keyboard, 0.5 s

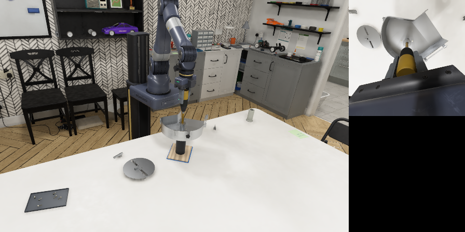R 72 457 1048, 0 100 0, 65 0 76, 36. Base. Camera 776, 2 46 89, 100 -5 0

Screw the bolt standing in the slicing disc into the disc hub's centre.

> r5 w1 x36
